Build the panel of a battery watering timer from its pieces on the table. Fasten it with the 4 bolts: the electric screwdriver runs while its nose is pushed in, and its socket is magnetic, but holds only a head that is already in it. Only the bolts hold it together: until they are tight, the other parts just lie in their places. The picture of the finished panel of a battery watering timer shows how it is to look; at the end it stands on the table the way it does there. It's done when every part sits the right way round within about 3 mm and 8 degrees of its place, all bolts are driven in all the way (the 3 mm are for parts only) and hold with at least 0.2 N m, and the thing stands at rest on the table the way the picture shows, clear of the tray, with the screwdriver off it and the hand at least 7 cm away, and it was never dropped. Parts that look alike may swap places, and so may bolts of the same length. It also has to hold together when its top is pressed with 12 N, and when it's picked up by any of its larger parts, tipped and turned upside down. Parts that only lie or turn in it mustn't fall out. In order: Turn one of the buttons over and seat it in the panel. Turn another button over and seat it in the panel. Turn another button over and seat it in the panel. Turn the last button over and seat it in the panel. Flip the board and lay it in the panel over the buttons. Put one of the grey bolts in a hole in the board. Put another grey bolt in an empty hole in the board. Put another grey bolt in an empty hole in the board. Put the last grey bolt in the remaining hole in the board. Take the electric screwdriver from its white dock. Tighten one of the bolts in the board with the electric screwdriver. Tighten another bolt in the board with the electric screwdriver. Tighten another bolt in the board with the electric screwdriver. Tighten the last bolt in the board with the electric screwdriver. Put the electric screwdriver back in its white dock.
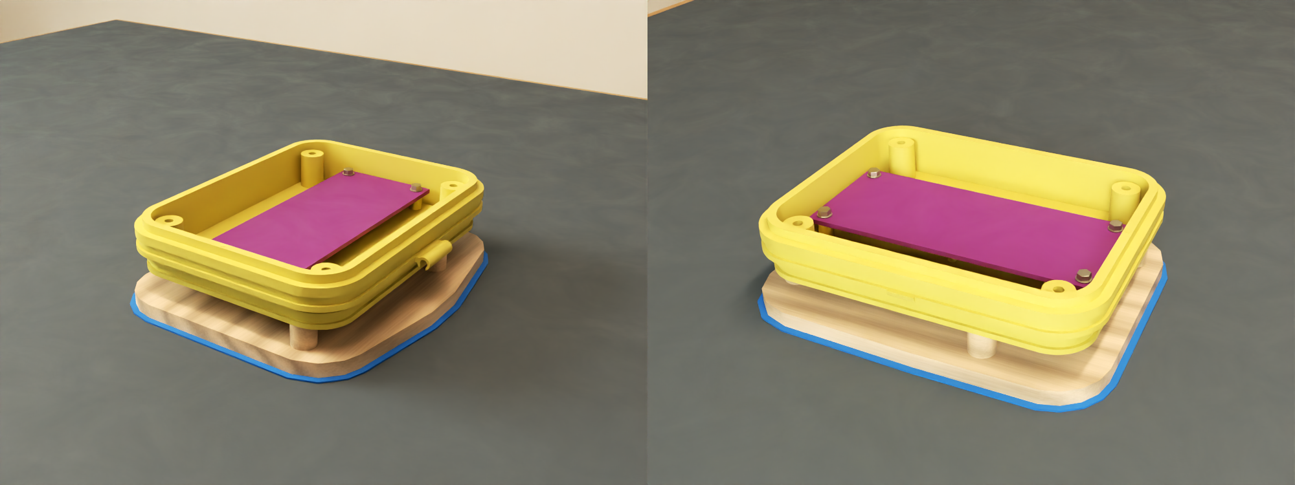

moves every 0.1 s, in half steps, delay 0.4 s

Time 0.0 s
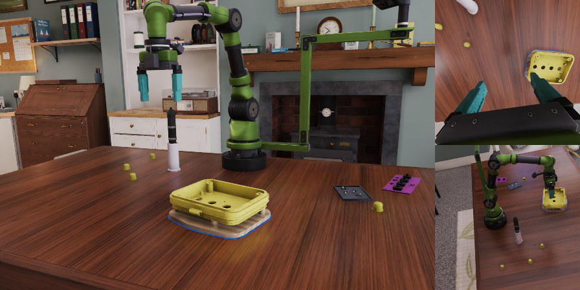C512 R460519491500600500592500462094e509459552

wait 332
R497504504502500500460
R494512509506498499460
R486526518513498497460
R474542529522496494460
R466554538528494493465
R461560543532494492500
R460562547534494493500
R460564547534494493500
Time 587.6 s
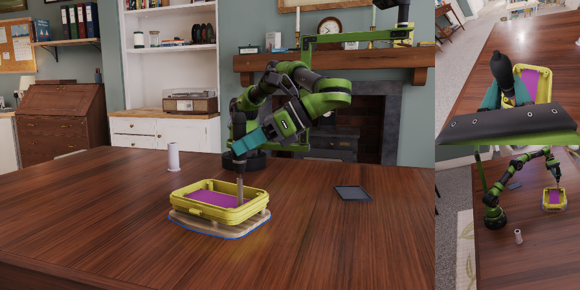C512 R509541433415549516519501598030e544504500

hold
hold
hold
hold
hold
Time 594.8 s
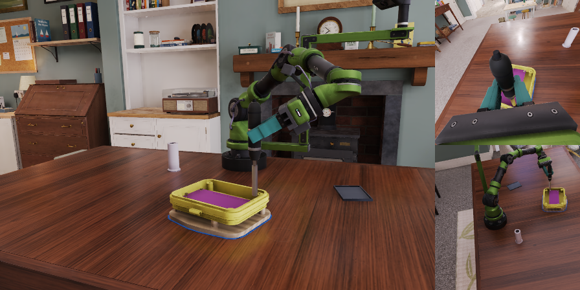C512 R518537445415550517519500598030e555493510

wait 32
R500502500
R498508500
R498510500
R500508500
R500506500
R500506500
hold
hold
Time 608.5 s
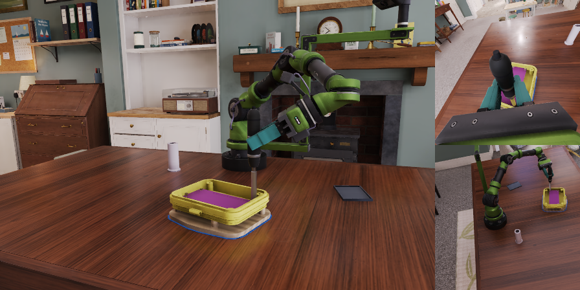C512 R518541445415549516519501598030e556494510

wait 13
R500504502
R500500502
R500498500
R500496500
R500494500
hold
R500492500
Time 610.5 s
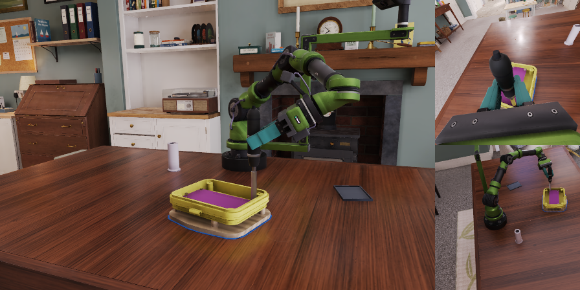C512 R518541445415549517519501598030e556494510

hold
hold
R500500498
hold
R500500500
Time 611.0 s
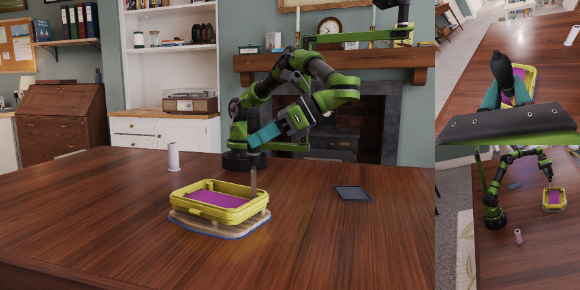C512 R518540445415550517520500598030e556494510

hold
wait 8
R500502500
R500506502
R500508502
hold
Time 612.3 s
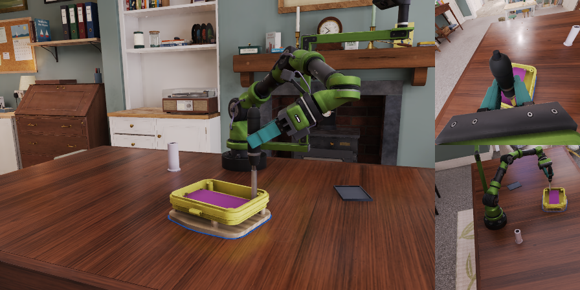C512 R518540445415550517519500598030e556494510

R500506502
R500508502
R502508502
hold
R500508502
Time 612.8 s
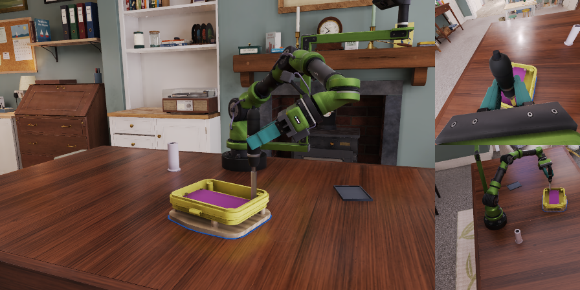C512 R517541445415550517519500598030e556494510

R500508502
hold
R500508502
R500510502
hold
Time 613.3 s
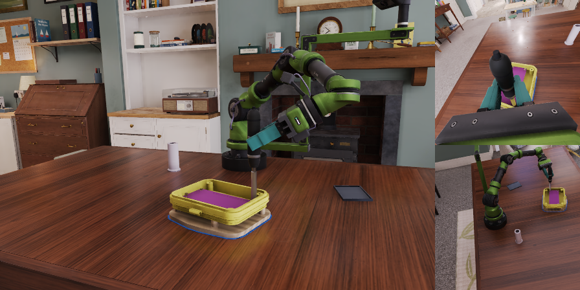C512 R518541445415549516519501598030e556494510

hold
hold
R500508502
hold
R499510504
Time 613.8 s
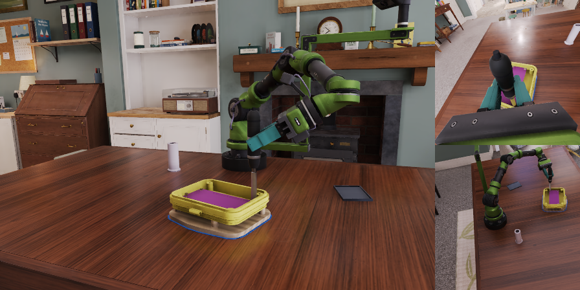C512 R518542445415549516519501598030e556494510

hold
hold
hold
R500510502
hold
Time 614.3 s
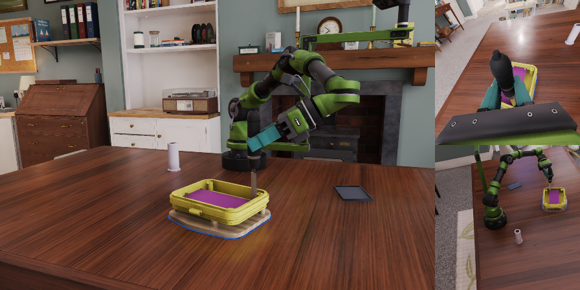C512 R518542445415549516519501598030e556494510

R500510502
hold
hold
hold
hold
hold
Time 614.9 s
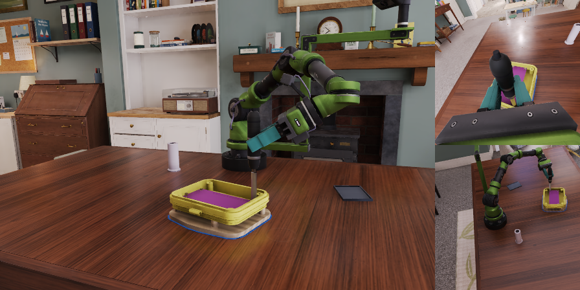C512 R518542445415549516519501598030e556495510

R500512502
hold
R499510504
hold
hold
hold
R500512502
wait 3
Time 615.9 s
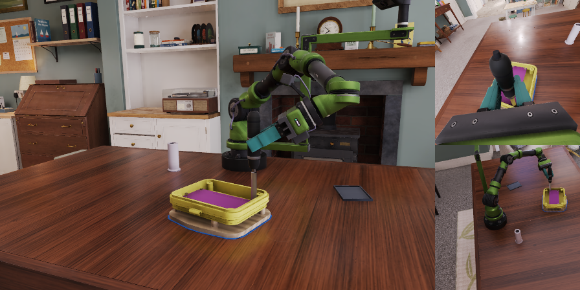C512 R518542445415549516519501598030e556494510

hold
hold
hold
hold
hold
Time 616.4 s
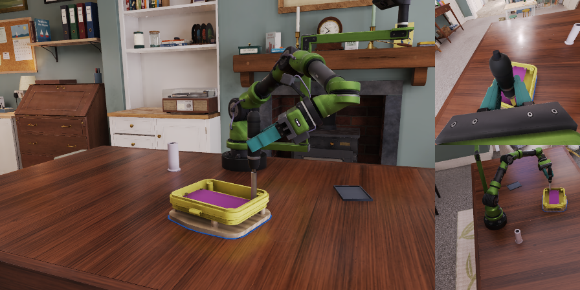C512 R518542445415549516519501598030e556495510

R500504502
R500494502
R500482502
R500476500
R491464502
R478462508
R454468517
R428478524
